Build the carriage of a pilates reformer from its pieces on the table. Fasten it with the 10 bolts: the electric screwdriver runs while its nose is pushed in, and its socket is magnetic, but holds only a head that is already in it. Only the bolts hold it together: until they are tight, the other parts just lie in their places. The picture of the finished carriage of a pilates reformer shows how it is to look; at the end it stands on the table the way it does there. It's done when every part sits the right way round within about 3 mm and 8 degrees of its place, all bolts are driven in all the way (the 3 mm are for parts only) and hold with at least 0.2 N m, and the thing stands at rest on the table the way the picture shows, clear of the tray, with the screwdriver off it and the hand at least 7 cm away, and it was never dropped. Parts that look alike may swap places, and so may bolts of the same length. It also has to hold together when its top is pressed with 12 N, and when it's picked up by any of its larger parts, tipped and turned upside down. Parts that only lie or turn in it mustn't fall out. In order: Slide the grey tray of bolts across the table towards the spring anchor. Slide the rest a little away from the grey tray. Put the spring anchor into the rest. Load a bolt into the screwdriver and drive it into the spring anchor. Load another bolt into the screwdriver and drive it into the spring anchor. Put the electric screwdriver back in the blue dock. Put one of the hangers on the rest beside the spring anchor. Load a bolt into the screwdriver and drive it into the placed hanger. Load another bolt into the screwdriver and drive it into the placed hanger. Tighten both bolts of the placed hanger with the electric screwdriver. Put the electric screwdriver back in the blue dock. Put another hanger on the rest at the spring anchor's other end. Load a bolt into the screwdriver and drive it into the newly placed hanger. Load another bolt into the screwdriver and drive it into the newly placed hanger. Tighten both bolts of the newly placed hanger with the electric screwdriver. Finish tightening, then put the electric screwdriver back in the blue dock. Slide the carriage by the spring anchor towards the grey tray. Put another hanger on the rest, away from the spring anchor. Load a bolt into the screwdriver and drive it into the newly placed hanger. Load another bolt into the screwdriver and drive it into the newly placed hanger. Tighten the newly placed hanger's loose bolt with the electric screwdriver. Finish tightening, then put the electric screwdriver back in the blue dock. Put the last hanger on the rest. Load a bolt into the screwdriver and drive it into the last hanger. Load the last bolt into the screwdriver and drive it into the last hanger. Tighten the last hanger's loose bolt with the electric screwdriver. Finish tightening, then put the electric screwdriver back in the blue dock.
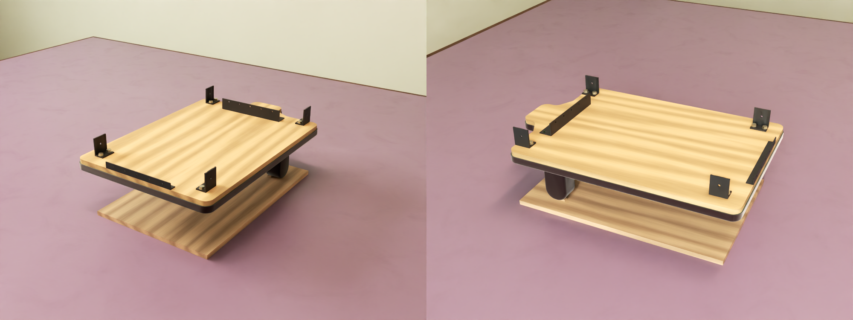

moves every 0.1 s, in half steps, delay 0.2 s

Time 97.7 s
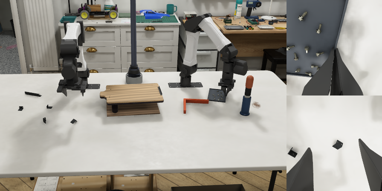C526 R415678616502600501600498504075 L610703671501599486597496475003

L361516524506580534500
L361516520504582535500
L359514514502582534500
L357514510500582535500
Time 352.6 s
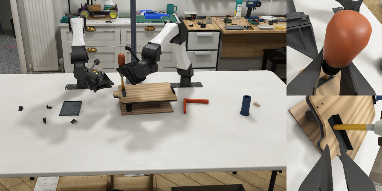C526 R458674643584554501553416490017 L466651647419539544546495589029

hold
hold
hold
hold
hold
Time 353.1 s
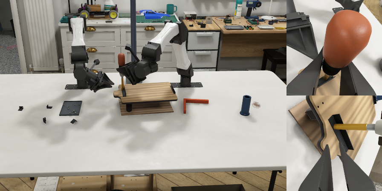C526 R458674643584554501553416490017 L466650648419539544546495589029

hold
hold
hold
hold
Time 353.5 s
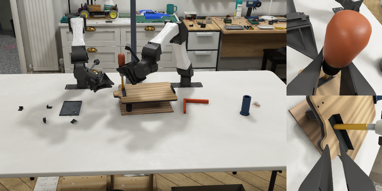C526 R458674643584554501553416490017 L466650648419539544546495589029

hold
hold
hold
L500470512494502510500
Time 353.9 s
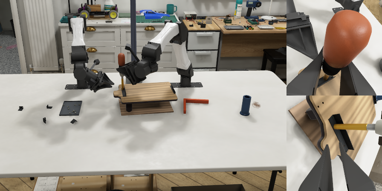C526 R458674643584554501553416490017 L466650648419539544546495589029

L498520504498502497500
L496566498503500482500
L498588497504500475500
L500600496506500471500
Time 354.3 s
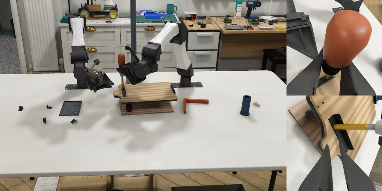C526 R458674643584554500553416490017 L466650648419539544546495589029

L501600495
L502574499503500477500
L500506507497502499500
L498452515492502514500
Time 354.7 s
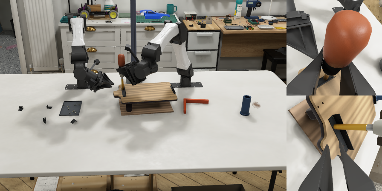C526 R458674643584554500553416490017 L465652647420540544546494589029

L499444517491502517500
L499446517
hold
hold
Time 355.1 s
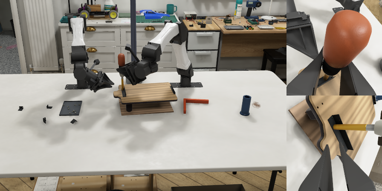C526 R458674643584554500553416490017 L466651647419539544546495589029

L499454514
hold
hold
hold
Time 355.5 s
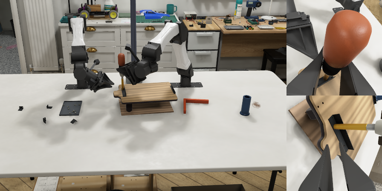C526 R458674643584554500553416490017 L466650648419539544546495589029

hold
hold
hold
hold
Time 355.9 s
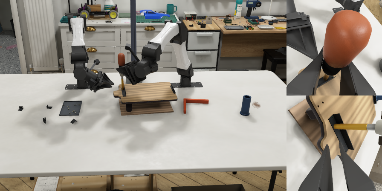C526 R458674643584554500553416490017 L466650648419539544546495589029

hold
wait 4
L500472512493504511500
L499522505498502497500
L497566499501502483500
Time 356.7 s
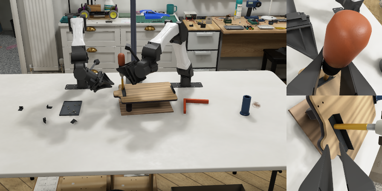C526 R458674643584554500553416490017 L466650648419539544546495589029

L499588498504500475500
L501602497504500472500
L502600496505500469500
L502576499503500477500
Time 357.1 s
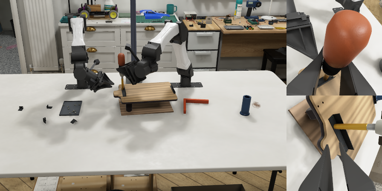C526 R458674643584554500553416490017 L466651648420540544546494589029

L501506506497502499500
L500452512492504514500
L501444513491504517500
L502444515
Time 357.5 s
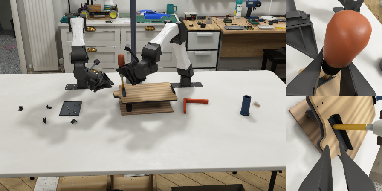C526 R458674643584554500553416490017 L465652647420540544546494589029

L499450514490504515500
hold
L499452514
hold
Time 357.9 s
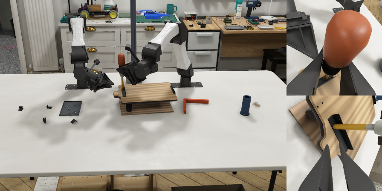C526 R458674643584554500553416490017 L466650647419539544546494589029

hold
hold
hold
hold
hold
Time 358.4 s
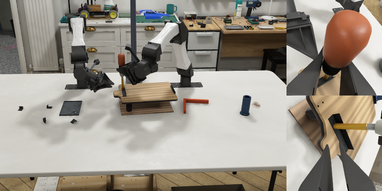C526 R458674643584554500553416490017 L466650648419539544546494589029

hold
hold
hold
hold
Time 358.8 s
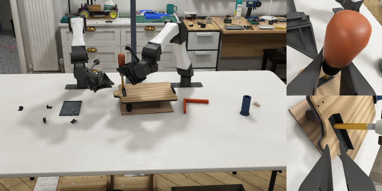C526 R458674643584554500553416490017 L466650648419539544546494589029

hold
L500470512492504510500
L499518505498502497500
L498562501501502483500
L499586498504502475500
L501600497503500470500
L501600497
L502572499501502478500
L501506506496502498500
L500452512490504515500
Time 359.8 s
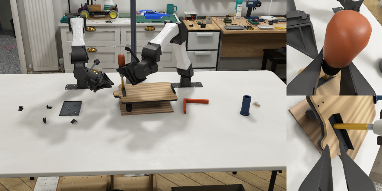C526 R458674643584554500553416490017 L466652647420540544546493589029

L501442513490504518500
L499444514
hold
hold
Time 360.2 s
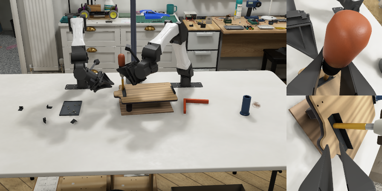C526 R458674643584554500553416490017 L466651648419539544546494589029

hold
hold
hold
L498452513490504515500
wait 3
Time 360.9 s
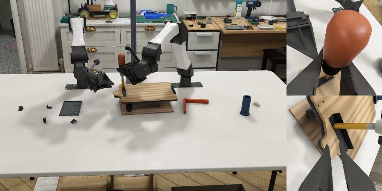C526 R458674643584554500553416490017 L466650648419539544546494589029

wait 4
L500456512
L500492507495502503500
L498544501500502488500
L499578498503502477500
L501598497503500470500
L502602496505500469500
L503598498503500470500
L502544503499502487500
L500472512492502510500
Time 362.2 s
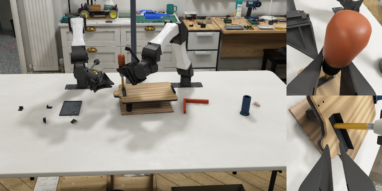C526 R458674643584554500553416490017 L466652648420540544546493589029

L499446514490504518500
L499444514490504518500
L499448514490504518500
hold
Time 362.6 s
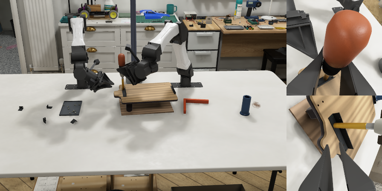C526 R458674643584554500553416490017 L466651648419539544546494589029

hold
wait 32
R500490500492498495503
R508498490492498498500 L498460515492502514500
R518508475490498503496 L497464518493502511500
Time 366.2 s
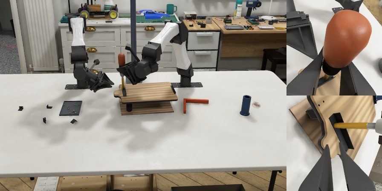C526 R458674643584554500553416490017 L466650648419539544546494589029

R532514453481494504500 L497468523492502510500
R547518426473492505496 L498468524488502512500
R565520401463492504500 L498468524487502510500
R576520385454492501497 L498468524487502510500
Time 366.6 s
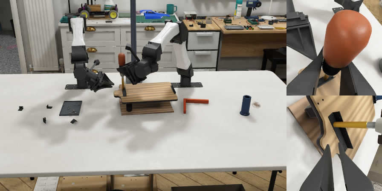C526 R459675643585553500553416492015 L466650648419539544545495589029

R576520390454494501500
R569520401461496500500 L500468516492502510500
R552522423 L500468516492502510500
R532524444 L502466515490502511500
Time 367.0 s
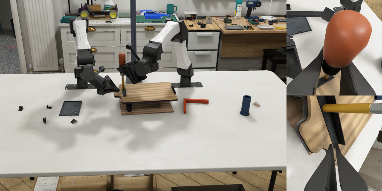C526 R468677632584553498553416509006 L466650649419540542545498589029

R519522461492502502500
R513522471
R511528475497502507500 L501464513
R504534479498504508500 L502460515491502512500
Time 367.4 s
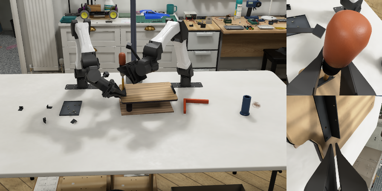C526 R474679625585552494552417517006 L466650649419540542545499589029

R503540482498504513500 L503450517489502513500
R500542484 L507436519486502515500
R501542486499504514500 L509422523482502517500
R501540486 L512406528479502519500
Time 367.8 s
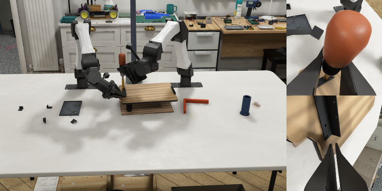C526 R474680624585553494553417517006 L466651649419541542545500589029

R505520485495502508500 L516396530478502522500
R510492485489502502500 L517398532479502524500
R511474484485500498500 L514418527
R513460483479500496500
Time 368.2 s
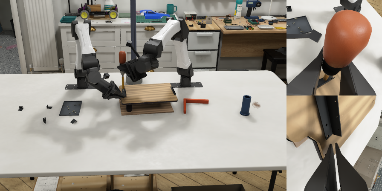C526 R474681624584553494553417517006 L467645651418541539545506589029

R513458483
R513458483
hold
hold
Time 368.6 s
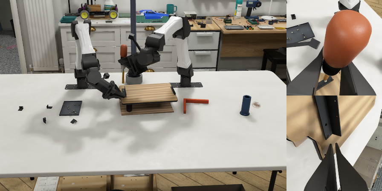C526 R474680624585553494553417518006 L468641652417541538545510589029

hold
R508468486
hold
hold
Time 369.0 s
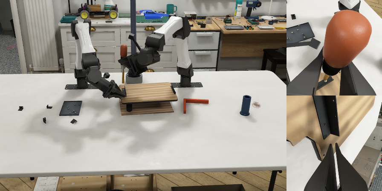C526 R474679624585552493552417520006 L468641652417541538545510589029

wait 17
R501476490487502501500 L511454514495502515500
R489484497489504502500 L522440517494502517500
R478488499485502506500 L538418524492500521500
R468486498474500511500 L555390535486498527500
R455492499461494521500 L573364549477496532500
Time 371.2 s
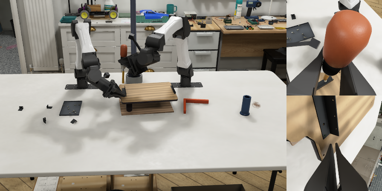C526 R474679624585552493552417520006 L468641652417541537545510589029

R438504497448490533500 L585342566472494535500
R420518494439484543500 L589340580469496537500
R403532493434478553500 L585356589471496533500
R389542494436472561500 L575384583476498530500
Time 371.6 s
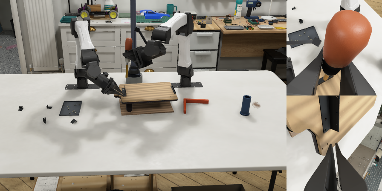C526 R470676622582555486556425534006 L477628655412538528539524589029

R380548494439466569500 L558418570484500524500
R372548497443462573503 L541444553490504518500
R367548502448456577500 L527462538495504515500
R361546508454450579500 L519472528
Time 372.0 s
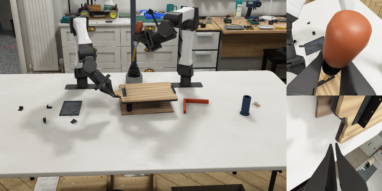C526 R458681620570567476566453559006 L487612664407533519532540586029

R357544513462446581500 L517474525
R358548519471440580500
R359556525484436579500
R363558532493432579503
